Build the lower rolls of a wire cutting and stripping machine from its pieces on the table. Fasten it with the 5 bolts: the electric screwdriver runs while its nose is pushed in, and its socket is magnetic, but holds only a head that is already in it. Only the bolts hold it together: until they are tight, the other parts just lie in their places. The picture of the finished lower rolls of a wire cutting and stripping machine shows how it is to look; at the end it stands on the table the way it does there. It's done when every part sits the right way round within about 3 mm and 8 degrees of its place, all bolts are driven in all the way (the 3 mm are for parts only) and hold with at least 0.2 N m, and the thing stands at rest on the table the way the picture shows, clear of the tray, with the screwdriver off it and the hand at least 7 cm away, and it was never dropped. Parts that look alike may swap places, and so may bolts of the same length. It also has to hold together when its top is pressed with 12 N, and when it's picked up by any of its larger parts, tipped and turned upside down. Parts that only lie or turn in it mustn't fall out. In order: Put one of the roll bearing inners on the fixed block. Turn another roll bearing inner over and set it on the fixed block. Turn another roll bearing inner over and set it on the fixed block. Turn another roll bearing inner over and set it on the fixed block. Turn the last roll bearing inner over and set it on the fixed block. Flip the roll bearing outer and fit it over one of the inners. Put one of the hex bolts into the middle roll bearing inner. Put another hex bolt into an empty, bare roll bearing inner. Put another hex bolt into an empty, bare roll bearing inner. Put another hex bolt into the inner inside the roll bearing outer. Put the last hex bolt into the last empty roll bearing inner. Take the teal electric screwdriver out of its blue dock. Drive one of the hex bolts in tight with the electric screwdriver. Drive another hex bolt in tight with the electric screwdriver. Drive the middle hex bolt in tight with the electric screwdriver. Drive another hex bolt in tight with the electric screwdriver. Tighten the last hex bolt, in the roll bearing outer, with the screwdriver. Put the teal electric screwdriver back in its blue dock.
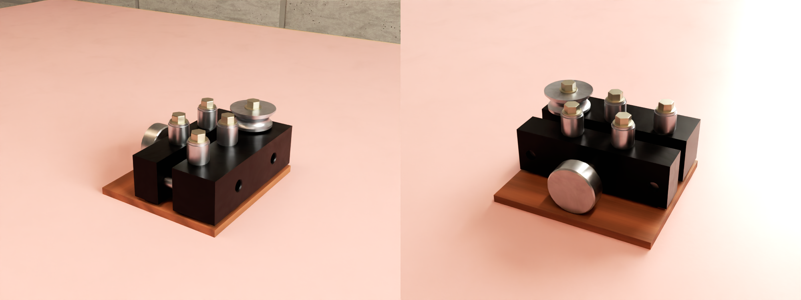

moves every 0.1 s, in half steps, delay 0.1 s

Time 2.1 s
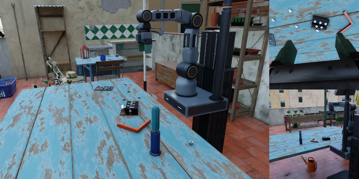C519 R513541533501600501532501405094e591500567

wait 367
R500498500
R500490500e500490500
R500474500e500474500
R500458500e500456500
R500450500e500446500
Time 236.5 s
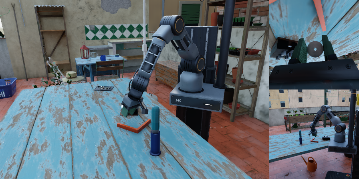C519 R487613476466592519432490427038e547505502

R509490547471520487500
R511492545471522489500
R509492545471522487500
R510494541471520487500
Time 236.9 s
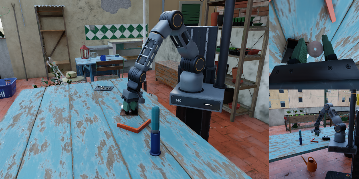C519 R489611485476597503421483441038e548499512

R508494539471520489500
R508494537473520489500
R506492537473520489500
R506492535473518489500
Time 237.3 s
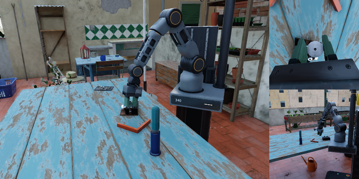C519 R491610493484598486412480457038e548496521

R508492535473520489500
R506490535471520489500
R506490537469520487500
R506488539469520487500
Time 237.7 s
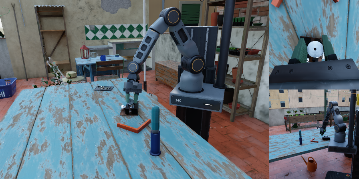C519 R492608501489594468405480475038e548494528

R506490539471520487500
R506492541471522489500
R505492545471522489500
R505490547471522489500
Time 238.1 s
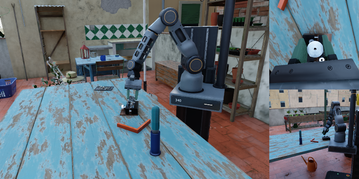C519 R493606509490586450401485494038e547494535

R507492549471520487500
R508496553469520487500
R508504555471520489500
R507512549475518491500
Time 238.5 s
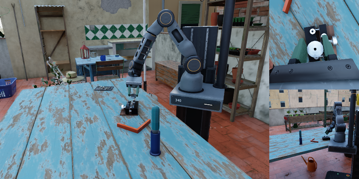C519 R494604520489575434401495511038e545495544

R506522535483512492500
R502526516492506495500
R502520504
hold
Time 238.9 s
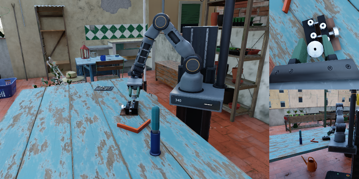C519 R495608526487568428402501519038e541500551

hold
hold
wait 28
R500502500
R498506500502500502500
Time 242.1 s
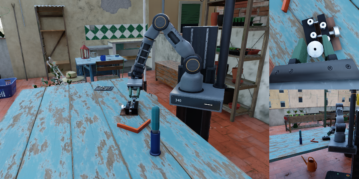C519 R495609526487568428402501519038e540500551

R498508500502500504500
R500508500502500504500
R500508502
R498508502
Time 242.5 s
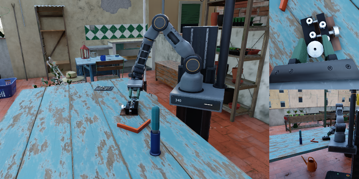C519 R495611526485569429402498519038e539501552

R498506502
R500504500
R502502500
hold
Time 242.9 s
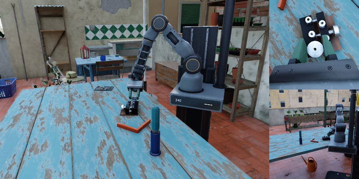C519 R495612526485569429402498519038e538502552

hold
R500500500
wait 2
R500506500
R502516500
R502518500
R500510500
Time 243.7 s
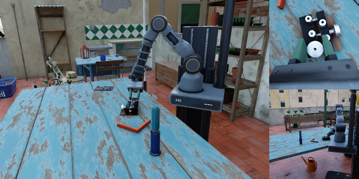C519 R495614526485569429402498519038e537503552

hold
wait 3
R500500500500500500514
R500500500500500500508
hold
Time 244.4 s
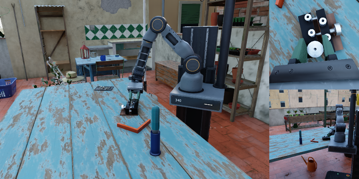C519 R495615526485569429402498519038e536503553

hold
hold
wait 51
R498484498502498500500
R498466498502496500503
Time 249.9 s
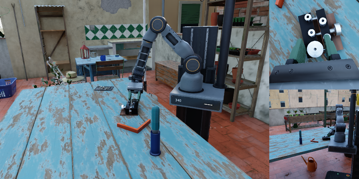C519 R495615526485569429402498519046e536503553

R502456498504484502500
R506458501508472505497
R504460500509464509500
R502462500509464509492
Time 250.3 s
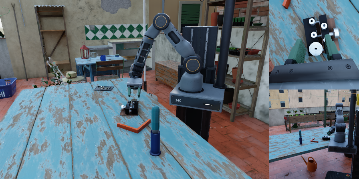C519 R496607526492571430400496508049e542499550

R502464500509464507500
R504468502511464507496
R504470502511464507500
R504470502509464509500
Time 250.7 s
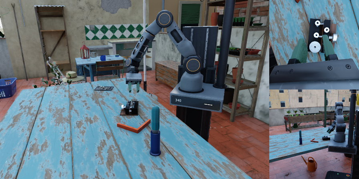C519 R496600526505576435402490481039e545496548

R504472502509464507500
R504472502509462507497
R502472502509462507500
R502472502509464507500
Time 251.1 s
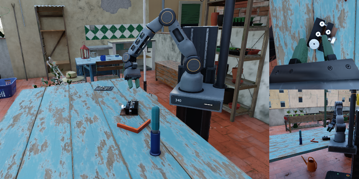C519 R497594527517580443411487456036e548494545

R502474504511466509500
R504474504511464509496
R502474504509464507500
R502474502509464507500
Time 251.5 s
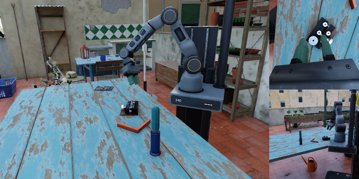C519 R498588528525586455427486433032e551492543

R502474502509464507500
R504474502511464507500
R504472504511464507500
R503470506509464509503
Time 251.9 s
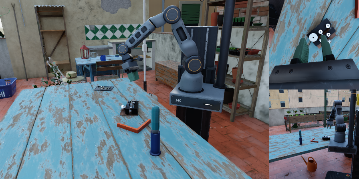C519 R498583529530590468447488416032e553491540

R501470506509464509500
R501470506509464507500
R502470504511464507500
R504466504511462507496
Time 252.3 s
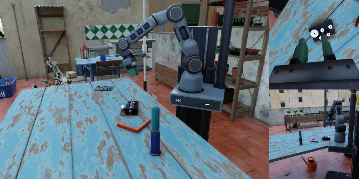C519 R498576530531593482471492405035e557489538

R509466507509464507500
R513470509509466507500
R515488510507472507506
R511506507506480505500
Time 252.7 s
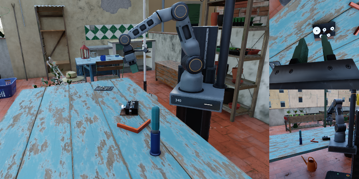C519 R500570531529596497497498400032e563487537

R506512505504488502500
hold
hold
hold
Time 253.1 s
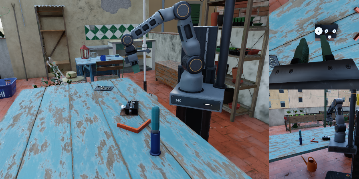C519 R501571532526596503507501400031e565486537

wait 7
B500500501
R500500498 B500500507
R503500490500496500500 B500500517
R506500479500492500500 B500500530
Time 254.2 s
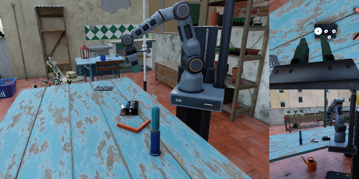C519 R502571531526596503508501400031e565486537

R507500469500490500500 B500500541
R510500467500490500500 B500500551
R511500469500492500500 B500500559
R511500473500492500500 B500500567
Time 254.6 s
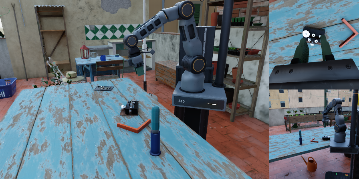C519 R507571514525596508527501404031e568486532

R511500475500492500500 B500500573
R510500481500492500500 B501500577
R510498485500494500500 B501500581
R509498489500496500500 B500500584
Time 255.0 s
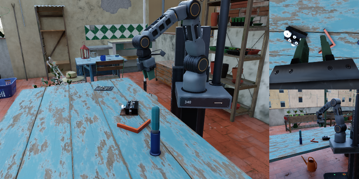C519 R520571493522596515552501414031e573486526

R507500493 B500500584
B501500582
B501500579
R496500502 B500500574
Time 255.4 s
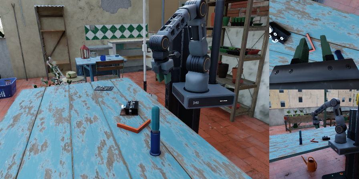C519 R538571476518596520572501430031e580486522

R491498507500502500500 B500500568
R487500509500504500500 B501500560
R483500510500506500500 B501500552
R479500512500508500500 B500500543
